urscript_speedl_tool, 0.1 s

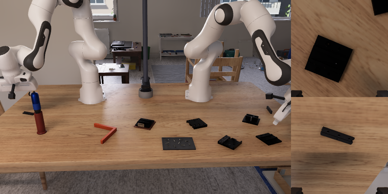R -697 493 1242, -2 94 34, -100 0 -8, 80. L 620 517 982, -23 94 25, 72 0 69, 80. Camera 631, 0 38 92, 100 0 0

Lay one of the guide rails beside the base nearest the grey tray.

speedl(in_tool([0.000, 0.000, 0.000, 0.00, 0.00, 0.00]), a=5) # right
rq_move(0) # right
speedl(in_tool([-0.049, -0.086, -0.002, -0.01, -0.01, 0.03]), a=5) # left
rq_move(0) # left
